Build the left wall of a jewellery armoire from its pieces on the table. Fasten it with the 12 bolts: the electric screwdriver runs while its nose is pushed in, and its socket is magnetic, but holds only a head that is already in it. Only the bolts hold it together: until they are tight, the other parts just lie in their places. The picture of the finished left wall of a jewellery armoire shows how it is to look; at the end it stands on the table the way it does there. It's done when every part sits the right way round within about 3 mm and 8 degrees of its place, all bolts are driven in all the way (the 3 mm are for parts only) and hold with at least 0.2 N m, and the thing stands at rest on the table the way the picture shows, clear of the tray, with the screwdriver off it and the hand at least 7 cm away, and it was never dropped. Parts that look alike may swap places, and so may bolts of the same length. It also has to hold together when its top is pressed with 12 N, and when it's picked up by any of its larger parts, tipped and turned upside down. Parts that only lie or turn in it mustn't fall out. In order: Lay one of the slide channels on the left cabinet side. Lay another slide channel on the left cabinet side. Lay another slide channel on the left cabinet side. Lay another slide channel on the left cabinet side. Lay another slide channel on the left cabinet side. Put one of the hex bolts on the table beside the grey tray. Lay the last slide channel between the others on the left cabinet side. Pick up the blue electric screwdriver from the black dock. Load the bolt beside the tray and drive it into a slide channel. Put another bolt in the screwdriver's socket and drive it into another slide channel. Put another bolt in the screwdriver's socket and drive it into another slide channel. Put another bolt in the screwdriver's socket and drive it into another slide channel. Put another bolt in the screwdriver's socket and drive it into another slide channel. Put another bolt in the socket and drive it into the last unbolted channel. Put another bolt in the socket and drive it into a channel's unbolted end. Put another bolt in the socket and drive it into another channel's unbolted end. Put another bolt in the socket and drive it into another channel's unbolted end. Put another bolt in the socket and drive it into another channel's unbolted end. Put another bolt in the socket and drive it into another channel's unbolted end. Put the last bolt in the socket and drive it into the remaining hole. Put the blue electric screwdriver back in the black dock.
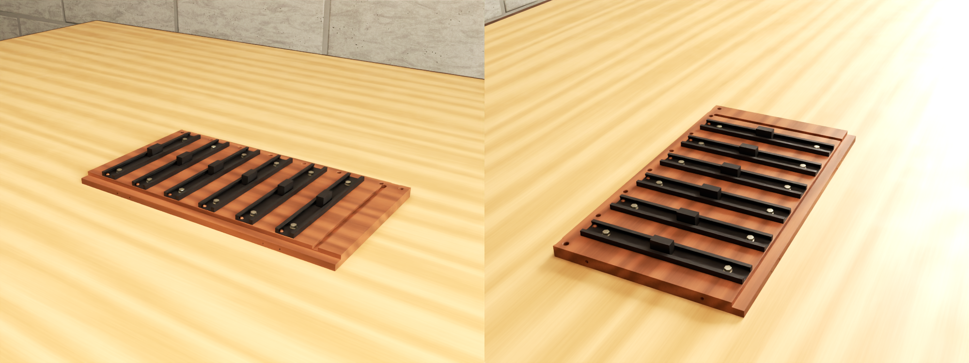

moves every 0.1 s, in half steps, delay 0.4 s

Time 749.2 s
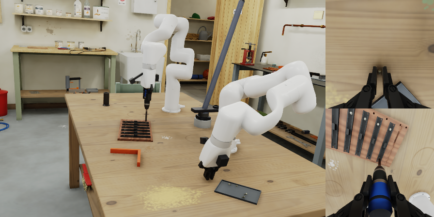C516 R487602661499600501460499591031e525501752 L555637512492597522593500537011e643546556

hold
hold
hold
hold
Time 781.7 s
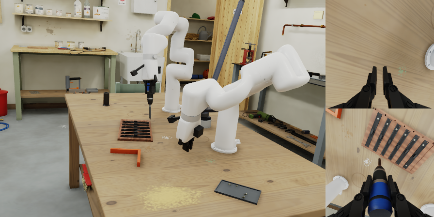C516 R490588638505599485450515585031e524501744 L537622540507593535563469571012e627528554

R500528504 L574510425463466467500
L573510429465470472500e456478509
R502504501 L565512432470476478500
L554524445478484484500
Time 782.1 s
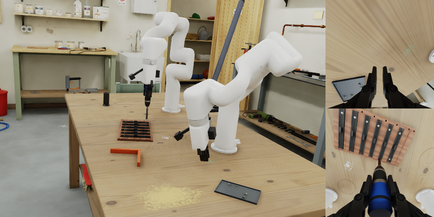C516 R488594649500600499463501593031e524501745 L551625526527594520533472590012e616516560

L536534460485490488500
L521534478
L506524496
L499514502
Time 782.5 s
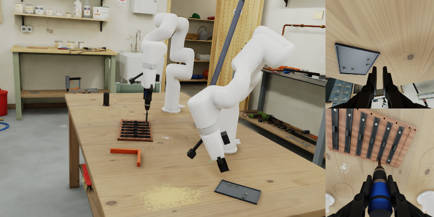C516 R488600650499600501464499593031e524501743 L569627509546589505503493600012e607511562

hold
hold
hold
L500500500
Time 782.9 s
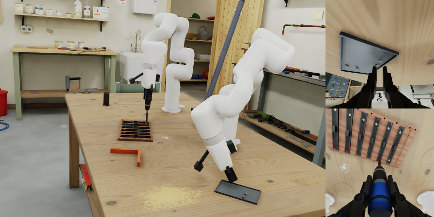C516 R488600650499600501464499593031e524501743 L574633503550586502497500600012e606514557

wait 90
R497504501 L500506500500498500500
R497510501 L500512500500496500500
R499512502 L502514501500496500500
R500506500 L500510500
R500502500 L500506500
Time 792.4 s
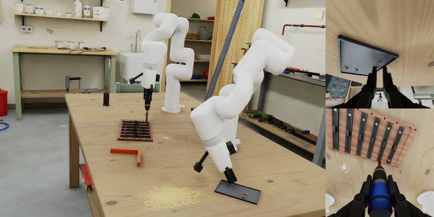C516 R488600650499600501464499593031e524501743 L574634503550587501498500600012e606514557

L500504500
R500500500
R500500500 L500502500
R500502500
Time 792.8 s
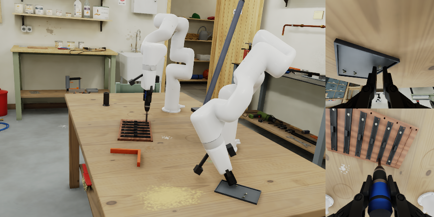C516 R488602650499600501464499593031e524501743 L574636503550587502496500600012e607515555

hold
R500500500
hold
hold
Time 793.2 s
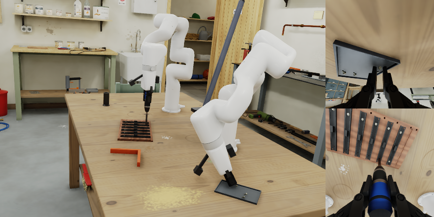C516 R488602650499600501464499593031e524501742 L574637503550587502496500600012e607516554

hold
hold
hold
hold
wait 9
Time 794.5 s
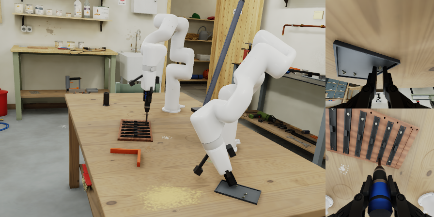C516 R488603650499600501464499593031e524501742 L574637503550587502496500600012e607516554

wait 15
L500502500500500500494
R502502501
R502504501
R501508503
R501508503
R500512504
R502516505
R502516505
hold
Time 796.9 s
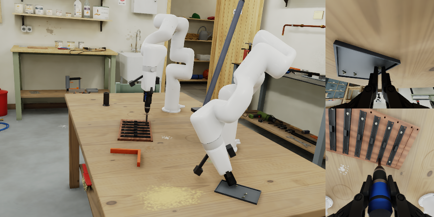C516 R488603650499600500464499593031e524501742 L574637503550586502496500600006e607516554

R503514503
hold
R502514505
hold
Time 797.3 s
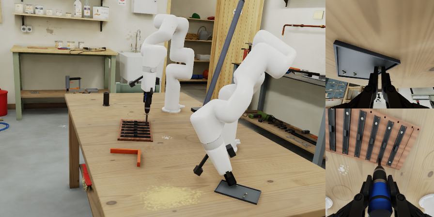C516 R488604651499600500464500593031e524501742 L574637503550586502496500600006e607516554

R502514505
hold
R500514504
hold
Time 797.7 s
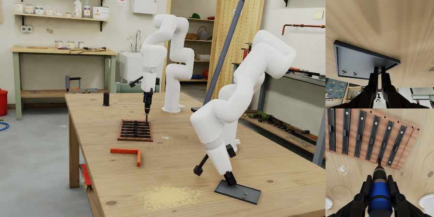C516 R488605651499600500464499593031e524501742 L574637503550586502496500600006e607516554

R500514504
hold
hold
R502514505
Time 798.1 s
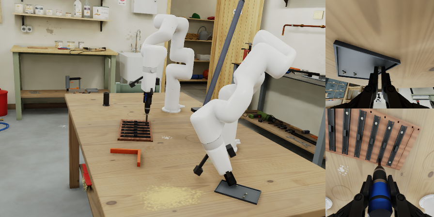C516 R488605651499600500464500593031e524501742 L574637503550586502496500600006e607516554

hold
hold
hold
hold
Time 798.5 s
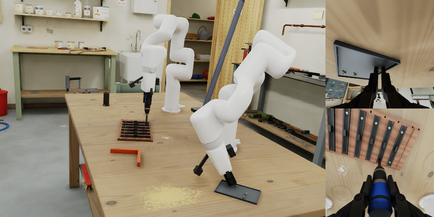C516 R488605651499600500464500593031e523501742 L574637503550586502496500600006e607516554

R502514507
hold
hold
R500514504
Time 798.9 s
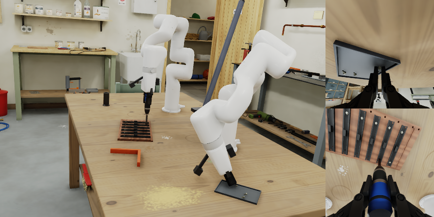C516 R488605651499600500464500593031e524501742 L574637503550586502496500600006e607516554

hold
hold
hold
hold
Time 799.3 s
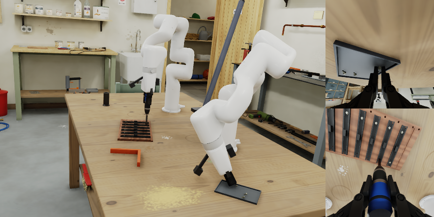C516 R488605651499600500464500593031e524501742 L574637503550586502496500600006e607516554

hold
hold
hold
hold
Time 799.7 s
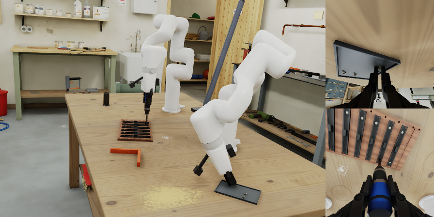C516 R488605651499600500464500593031e523501742 L574637503550586502496500600006e607516554

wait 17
L500500500
R499508502502494501500 L500490500
R498500499502490501500 L496476500499504502500
R499494497502492501500 L483468506500522506500
R499494497 L471472515503544510500
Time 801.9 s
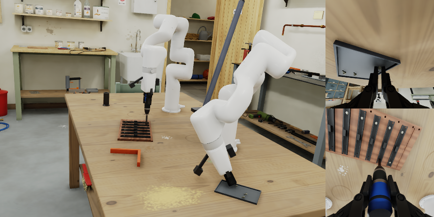C516 R488605651499600500464500593031e523501742 L574637503550586502496500600006e607516554

R498488499 L461484520503564510500
R500480500 L456494520501574509500e520488544
R500480500 L455500524499580504500
L456500522496580500500
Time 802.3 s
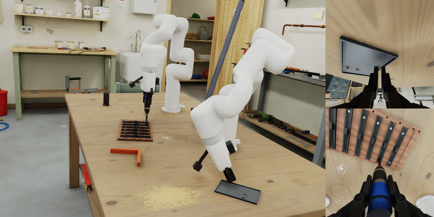C516 R488604650500600501460499592031e523501741 L573633503549587500499500600006e606513559

L456506520495574496500e522502516
L462514516494564493500
L474522512493546495500
L486530508495530496500
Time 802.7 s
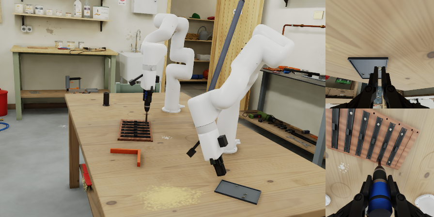C516 R488602650499600501459499591031e524501742 L564630508537590477551500586006e609509568

L497526501497514497500
L498514499
L501508498499500502500
L499506497
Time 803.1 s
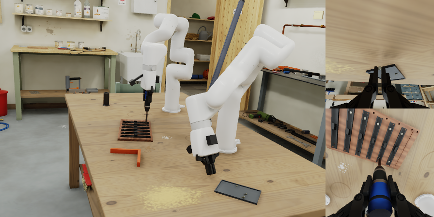C516 R488602650499600501459499591031e524501742 L556633512525587459585500553006e610509570

hold
hold
hold
hold
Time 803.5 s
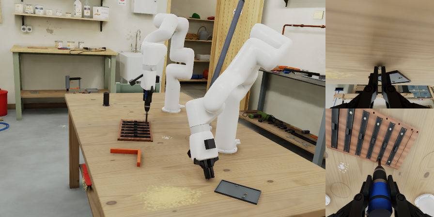C516 R488602650499600501459499591031e524501742 L555637512524586456588500547006e607508568

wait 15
L500502500500500500505
hold
hold
hold
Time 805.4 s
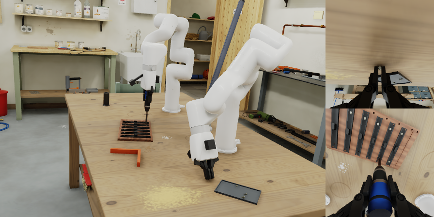C516 R488602650499600501459499591031e524501742 L555637512523587456588500548006e606509567

L502498501
L504494501
L501492496509502503500
L503494492524506509500
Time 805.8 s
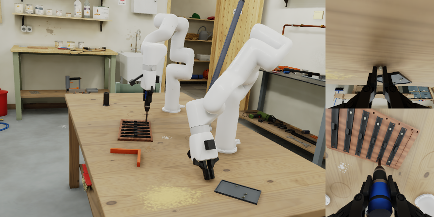C516 R488602650499600501459499591031e524501742 L555637512523587456588500548011e606509567

L503498486539510516500e579536495
L504502489551514525500
L504504489549514524500
L503506492535510519500
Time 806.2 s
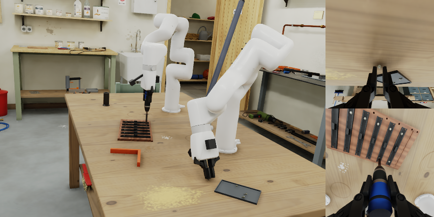C516 R488602650499600501459499591031e524501742 L556636511522589460588499547011e608509568

L500504496521506512500
R500498500 L501502496
hold
hold
